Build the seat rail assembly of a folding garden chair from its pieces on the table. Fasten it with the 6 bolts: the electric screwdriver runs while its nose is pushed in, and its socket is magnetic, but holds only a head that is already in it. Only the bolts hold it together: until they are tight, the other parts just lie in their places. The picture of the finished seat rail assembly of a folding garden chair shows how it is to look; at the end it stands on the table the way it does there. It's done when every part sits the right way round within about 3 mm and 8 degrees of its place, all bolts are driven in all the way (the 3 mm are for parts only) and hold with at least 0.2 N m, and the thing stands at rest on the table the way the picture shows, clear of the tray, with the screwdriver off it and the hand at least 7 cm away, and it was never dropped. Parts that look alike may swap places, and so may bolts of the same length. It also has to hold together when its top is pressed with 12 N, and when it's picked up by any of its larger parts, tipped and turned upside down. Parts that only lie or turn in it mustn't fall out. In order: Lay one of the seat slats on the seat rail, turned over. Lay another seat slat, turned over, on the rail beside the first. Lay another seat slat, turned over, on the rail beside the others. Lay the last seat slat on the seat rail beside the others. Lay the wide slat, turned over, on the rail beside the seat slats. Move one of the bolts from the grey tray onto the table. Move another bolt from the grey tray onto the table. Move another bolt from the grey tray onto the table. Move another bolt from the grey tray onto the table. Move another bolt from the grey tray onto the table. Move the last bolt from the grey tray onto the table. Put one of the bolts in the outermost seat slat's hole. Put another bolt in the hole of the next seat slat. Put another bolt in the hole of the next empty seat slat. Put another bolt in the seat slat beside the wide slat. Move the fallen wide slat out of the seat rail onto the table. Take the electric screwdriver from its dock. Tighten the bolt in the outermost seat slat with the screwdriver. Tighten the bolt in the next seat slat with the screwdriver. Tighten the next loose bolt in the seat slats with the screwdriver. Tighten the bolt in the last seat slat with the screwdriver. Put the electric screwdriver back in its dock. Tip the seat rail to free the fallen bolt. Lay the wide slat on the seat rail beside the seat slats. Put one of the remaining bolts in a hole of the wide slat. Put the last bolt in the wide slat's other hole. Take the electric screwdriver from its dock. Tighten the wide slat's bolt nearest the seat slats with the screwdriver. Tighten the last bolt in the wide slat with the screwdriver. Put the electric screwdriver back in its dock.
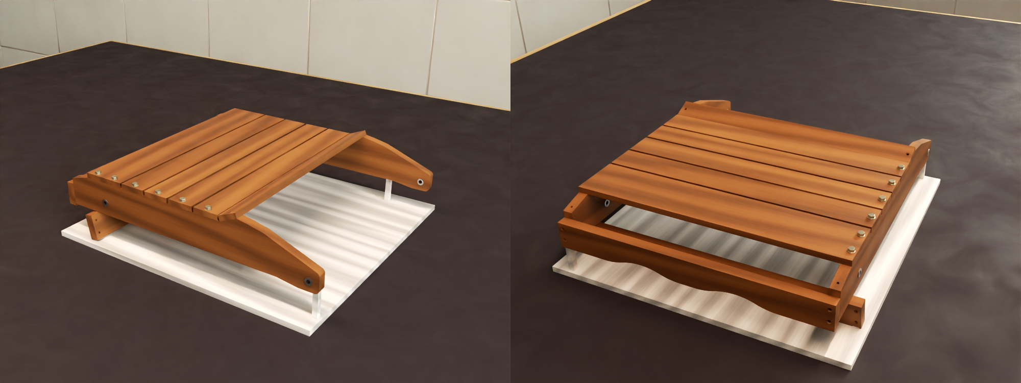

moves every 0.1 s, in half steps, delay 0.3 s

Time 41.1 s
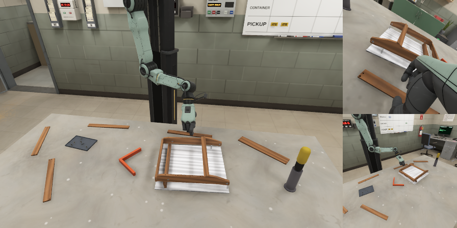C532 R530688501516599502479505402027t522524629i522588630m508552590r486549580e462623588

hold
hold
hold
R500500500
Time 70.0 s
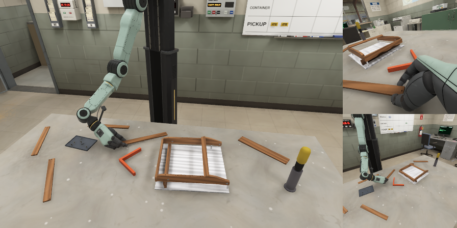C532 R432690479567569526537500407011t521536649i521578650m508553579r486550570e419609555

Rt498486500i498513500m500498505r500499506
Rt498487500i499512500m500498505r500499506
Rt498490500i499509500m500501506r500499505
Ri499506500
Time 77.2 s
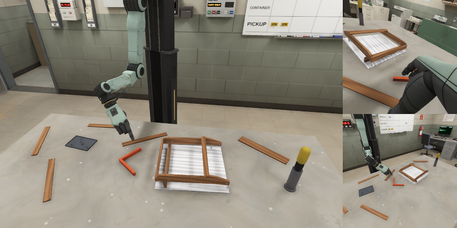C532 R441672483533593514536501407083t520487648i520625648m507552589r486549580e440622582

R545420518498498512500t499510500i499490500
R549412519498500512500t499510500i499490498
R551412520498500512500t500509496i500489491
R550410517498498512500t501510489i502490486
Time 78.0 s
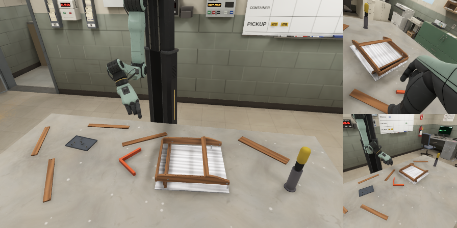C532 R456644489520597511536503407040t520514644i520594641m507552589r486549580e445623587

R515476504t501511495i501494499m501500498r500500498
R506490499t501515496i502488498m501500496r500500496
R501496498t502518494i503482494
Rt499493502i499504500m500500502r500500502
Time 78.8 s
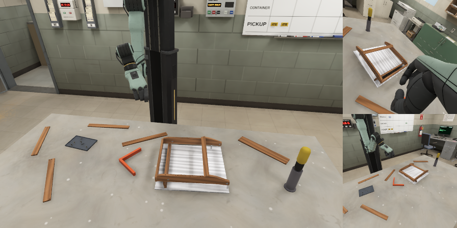C532 R464629491513599511536505407005t523539625i524575628m508552586r486549576e447623582

R500526500e500528497
R500534500e500538497
R500542500e501546498
R500552500e501554498
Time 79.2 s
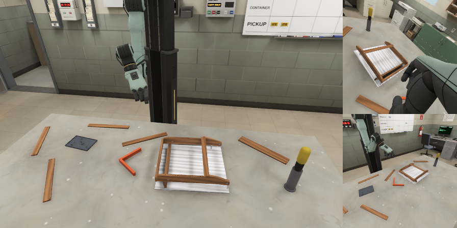C532 R464631491513599511536505407027t522525628i522588630m508552589r486549580e447624582

R500560500e500562497
R500564500e501572496
R500568500e499584492
R500570500e500594487
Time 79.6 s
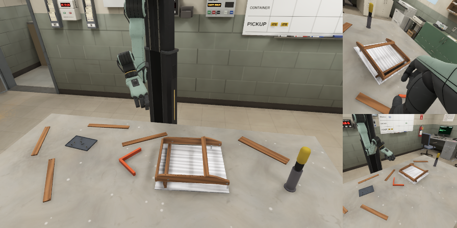C532 R464640491513599511536506407027t522525628i522588630m508552589r486549580e447633582

R499570502e499604482
R500568503e500614477
R500564503497502500500e500620472
R500558503e498624468
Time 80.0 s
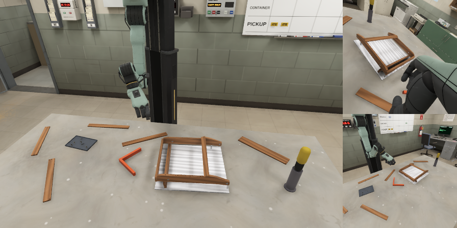C532 R464653491513598512536506407027t522525628i522588630m508552589r486549580e447643585

R500552503e499624463
R499544502e498620460
R499534502e498612460
R500522503e498600460
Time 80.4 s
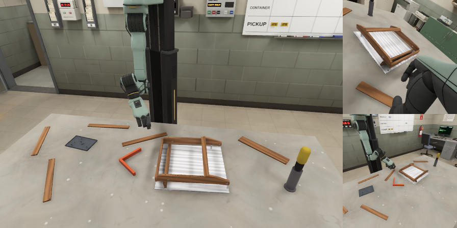C532 R464670491513598512536507407027t522525628i522588630m508552589r486549580e447654587

R500512503e499582463
Re498564468
Re500544474
hold
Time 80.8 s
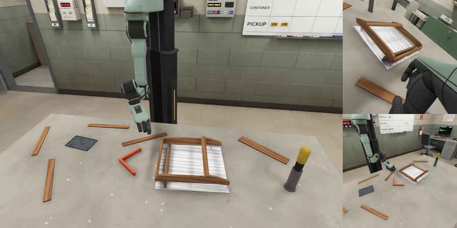C532 R464677491513598512536507407027t522525628i522588630m508552589r486549580e447664586

hold
hold
hold
hold
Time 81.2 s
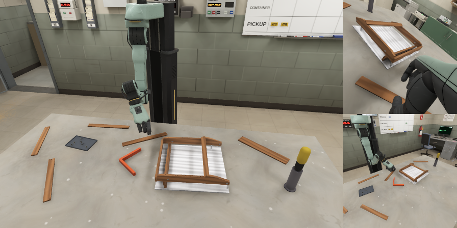C532 R464678491513599511535505407027t522525628i522588630m508552589r486549580e447672582

hold
R500500500
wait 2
R500504500
R502514501
R502528501500498500500
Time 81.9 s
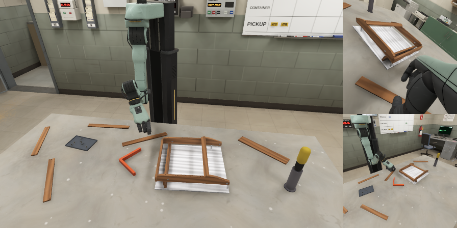C532 R464678491513599511536506407027t522525628i522588630m508552589r486549580e447671582

R502546504500496500500
R501558506498496499500
R502552504
R502538501
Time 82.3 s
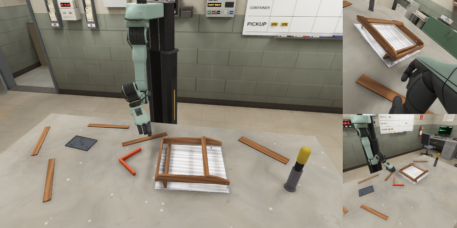C532 R464682492513599511537506407027t522525628i522588630m508552589r486549580e447671584

R500526500
R500516500
R500508503
hold
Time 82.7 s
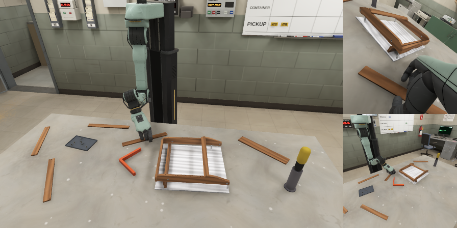C532 R465692492513599511538505408027t522525628i522588630m508552589r486549580e447672590

R500500500
hold
hold
hold
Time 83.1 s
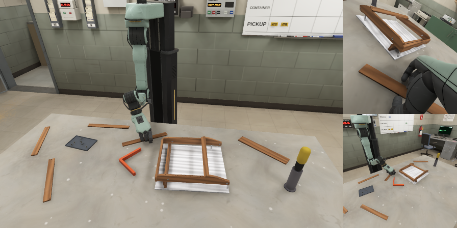C532 R465694493513599511538505408027t522525628i522588630m508552589r486549580e447672592

hold
R500502500
hold
R500502500
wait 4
R500504500i500500501
hold
Rt500504501i500497501
Rt500505500i500495500
hold
Rt500503500i500495501
Rt500502500i500496501
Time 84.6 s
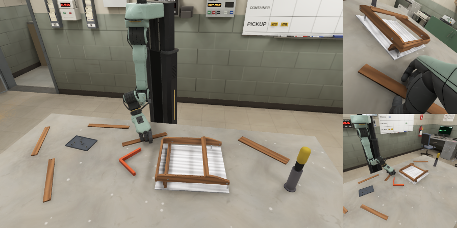C532 R465694492513599510538504408026t522525628i522587630m508552589r486549580e447672592

Rt500502500i500496500
Rt500502500i501495500
Rt500503500i501495500
Rt500503500i500496500
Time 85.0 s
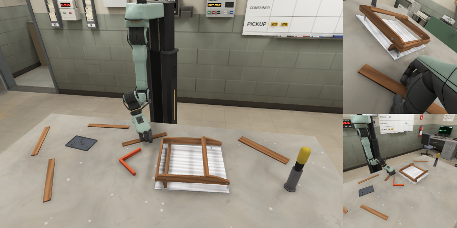C532 R465694492513599510538504408019t522530629i523583630m508552589r486549580e447672592

Rt500503500i500496501
Rt500499500i500499500
Rt500501499i500498499m500500499r500500499
Rt500502498i500497498m500500497r500500496
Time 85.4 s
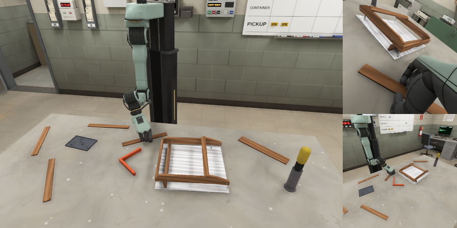C532 R465694492513599510538504408012t522533629i523577630m508552589r486549580e447672592

Rt501504499i501496499m500500496
Rt500503499m500500496r500500496
Rm500500496r500500497
Rm500500497r500501497
Rm500500498
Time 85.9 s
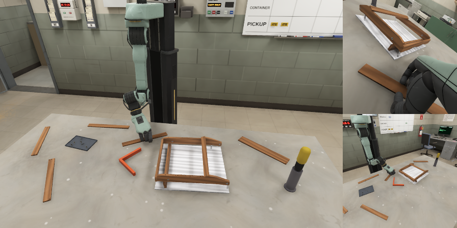C532 R465694492513599510538505408012t522534629i524577630m508552586r486549576e447672592

hold
R502498501m500500499
R502486501
R500474500r500500499
R500472500t500503499i500495498m500501498
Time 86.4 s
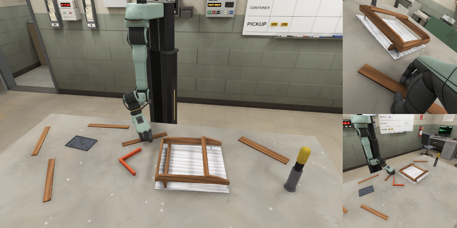C532 R465694492513599510538505408012t522534629i524577630m508552582r486550573e447672592

R500478500t500505498i500493497r500501498
Rm500501497r500501497
Ri501493498m500500497
Rm500500497r500501498
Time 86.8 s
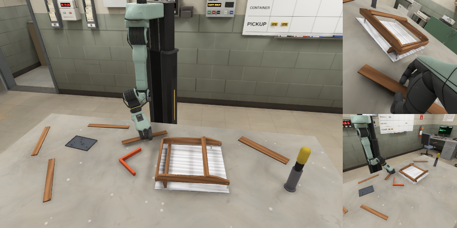C532 R465690493513599510538505408012t522534629i524577631m508553581r486550572e447672590

R500498500i501493497
Rr500501499
hold
Rr500500499
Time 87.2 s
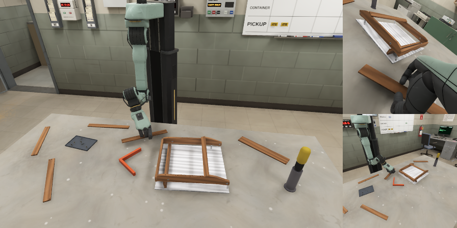C532 R465689493513599511538505408012t522534629i523577631m508553577r486551569e447672589

hold
hold
Rm500501499
hold
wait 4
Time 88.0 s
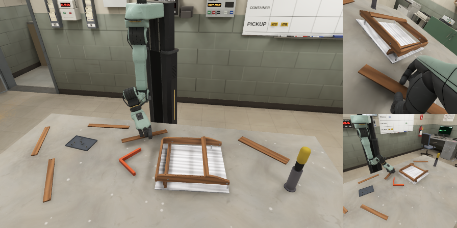C532 R465688493513599511538505408012t522534629i523576631m508554576r486552567e447672589

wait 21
R501494498500498500500
R508480493500496500500
R516460487498492499500
R527436478497488498500
R539420470498482496500
R550420463498476496500
R560434453497472495500
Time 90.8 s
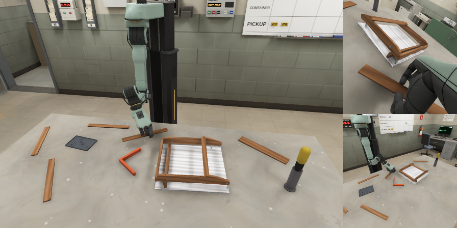C532 R466684491513599510541504409012t522534629i523576631m508554575r486552567e447672585

R569452445497468495500
R577472442497464495500
R581488437498460493500
R581496437498460493500
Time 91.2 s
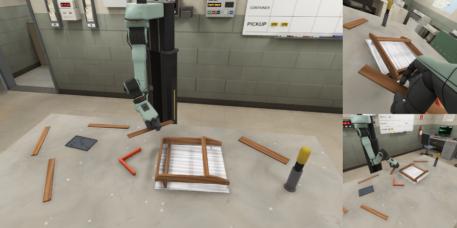C532 R477667483514598510556501417012t522534629i523576631m508554575r486552567e448667566

R581500437497460495500
R580502438495462493500
R576500443496464492500
R571500447495466493500
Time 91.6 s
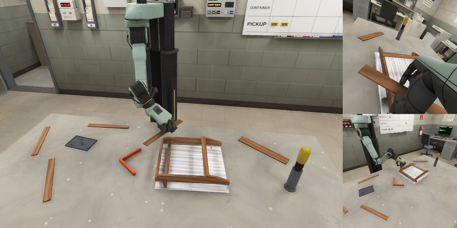C532 R493664471514598513576498435012t522534629i523576631m508554575r486552567e454658548

R562502452495472493500
R555504457497476495500
R550506460497476495500
R544508464495480496500
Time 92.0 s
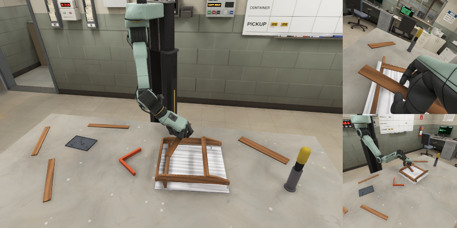C532 R510664457514598516591494460012t522534629i523576631m508554575r486552567e461645532

R538510469495482496500
R535510472495484496500
R531508474495486496500t499505498
R526508480497488498500i501492496
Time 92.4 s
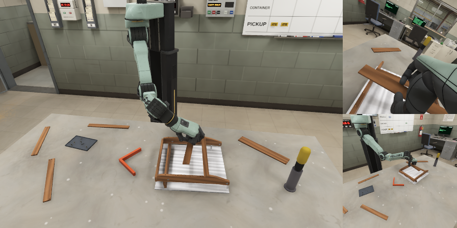C532 R524665447514598517598490481012t522534629i523576631m508554575r486552567e467632521

R517506488498492499500
R507504495
hold
Ri501493497
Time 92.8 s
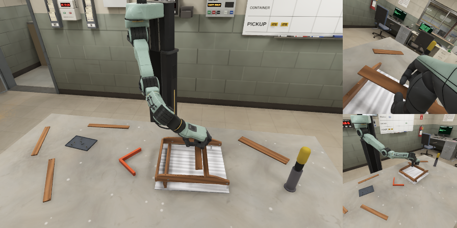C532 R531666441514597517599487493012t522534629i523576631m508554575r486552567e471618513

hold
hold
hold
hold
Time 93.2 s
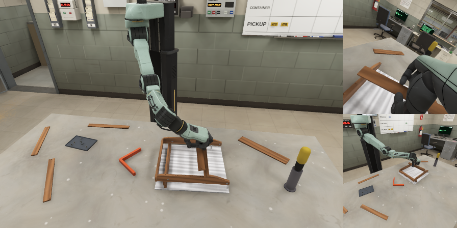C532 R532667441514598517599487495013t521534630i523576630m508554575r486552567e472616512

hold
hold
hold
Rt501506497
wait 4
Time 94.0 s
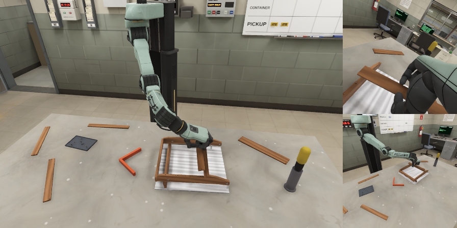C532 R532667441514598517599487495013t522534630i523576630m508554575r486552567e472616512

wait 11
R500506500500502500500
R500518500502504501500
R498528499502504504500
R498530499503504505500
R500522500
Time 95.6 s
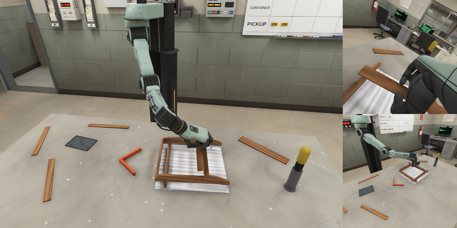C532 R532667441514598517599487494013t522534630i523576630m508554575r486552567e471617513

R500514500
R500508500
hold
hold
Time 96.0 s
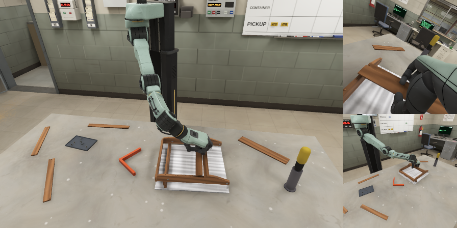C532 R532673441512597519599490491013t522534630i523576630m508554575r486552567e472615512

hold
hold
hold
hold
hold
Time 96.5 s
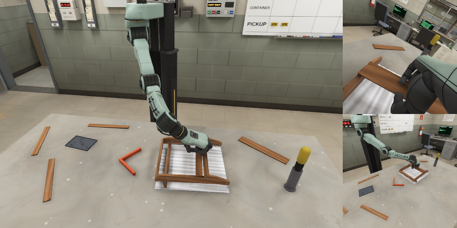C532 R532674441512598519599490491013t522534630i523576630m508554575r486552567e472616512

hold
hold
hold
hold
Rt500506497
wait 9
R500500500500498503500
hold
R500500500500498500500
hold
hold
hold
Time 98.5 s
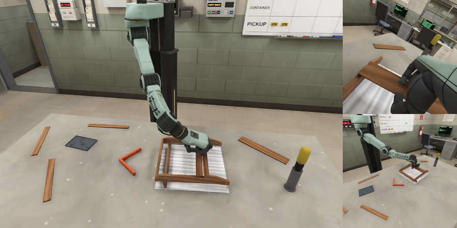C532 R532674441511598519599491492013t522534629i523576630m508554575r486552567e472614512

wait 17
Rt500504498i501495498
Rt500501499i500499499
Rt500499500i500501500
hold
Rt500498500i500501500
Rt500497500i499504500m500499503r500499503
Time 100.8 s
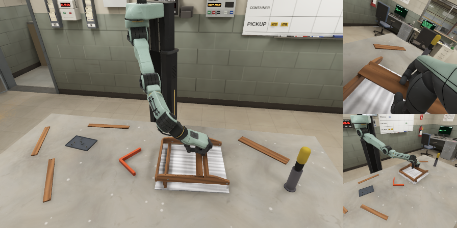C532 R532674441511598519599490492013t522534629i523576630m508554575r486552567e472614511

Rt500498500m500499507r500498506
Ri499504501
Ri499503501m500499504
R500500497494500498500
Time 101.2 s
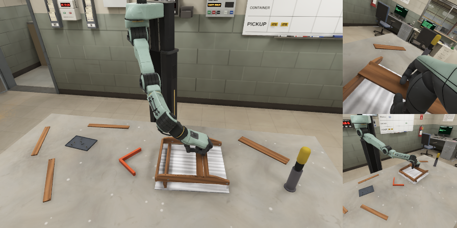C532 R532674441511598519599490492016t522531629i523578630m508554577r486551569e472614511

R500500497487502494500
R496500499480502489500i500502500
R496498499479502488500
R496498499482502491500t500501500i500500499m500500502r500499502
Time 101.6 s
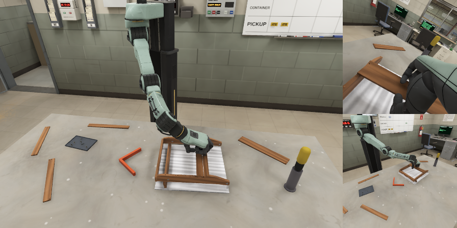C532 R532674440512598517599489493017t522531629i523581631m508553583r486550573e472615512

R497498500489500494500i500499500m500500504r500499504
R503500500495500496500t500501499m500500505r500499505
R507500498i500499500m500500504
R506502499r500500502
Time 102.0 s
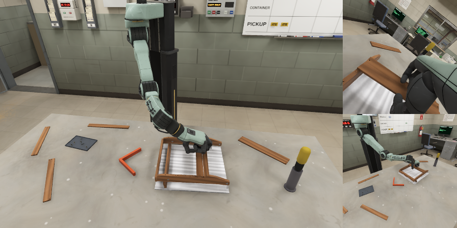C532 R531674439519598502598481493018t522531629i523583630m508552583r486549574e469629520

R504502501m500500502r500500501
Rr500500501
R502500501
hold
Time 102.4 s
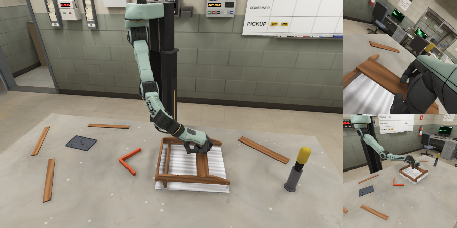C532 R532674439521598500598479494016t522532628i523581630m508552589r486548579e469630520

hold
R497500500
R494500501
hold
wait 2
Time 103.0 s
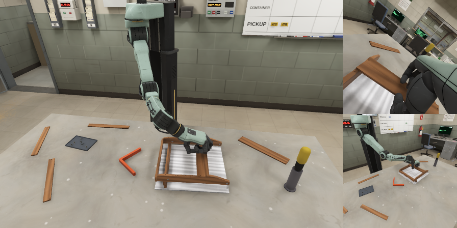C532 R532674439521598500598479494016t522531629i523581630m508552590r486548579e469630520

hold
R500500500
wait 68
R500490500
R500472500t500499500
R483462505500506500500t500496500i499504500
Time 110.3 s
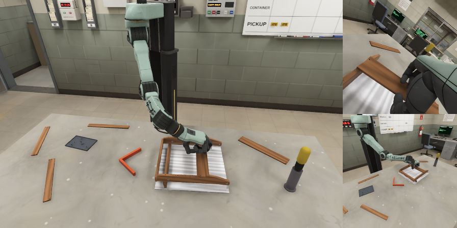C532 R532674439521598500598479494016t522532628i523581630m508552590r486548579e469630520

R457460509503514500500t500493501i499507500
R436468513504522498500t500494500
R418478516504528498500t500497500
R404490521507534498500
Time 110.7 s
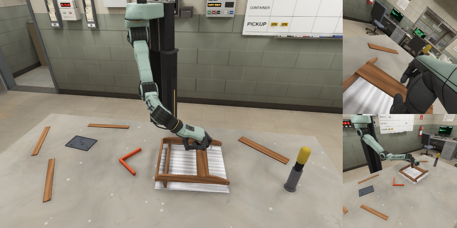C532 R529668440521598500597479490020t522529628i523584630m508552590r486548579e468632521

R400494523507536498500
R399496524507536498500
R397498523507536498500
R397498523506536499500
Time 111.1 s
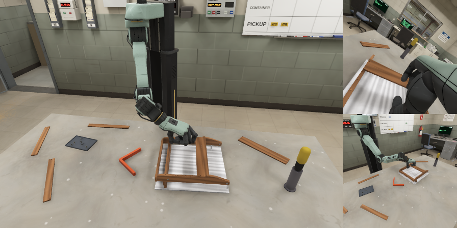C532 R511663444522597498592478467027t522525629i522588630m508552590r486548579e459643530

R397500523506538499500
R397500523507538498500
R397500523507536498500
R396500522507536501500
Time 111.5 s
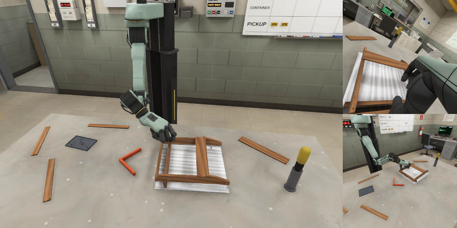C532 R488663449523597495579478442027t522525629i522588630m508552590r486548579e449654541

R397502520507538501500
R398502521507538498500
R397502523507536498500
R396502522506538499500
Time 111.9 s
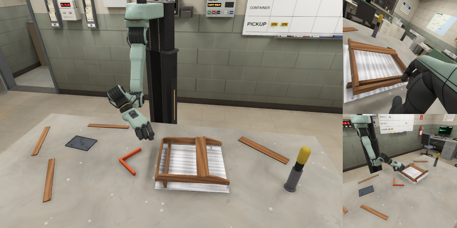C532 R465662454523597493559480421027t522525629i522588630m508552590r486548579e442660551

R396502522506538499500
R394502523506538499500
R394502523506538499500
R396500522506536499500
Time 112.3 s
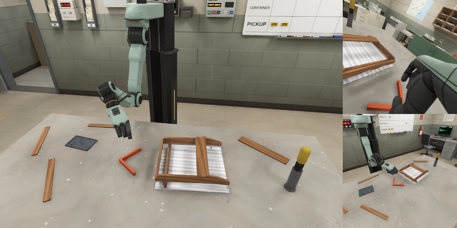C532 R443663459523597490533483407027t522525629i522588630m508552590r486548579e437663558

R396500522508536499500
R396500522508538499500
R396500522506538499500
R397500523506538499500
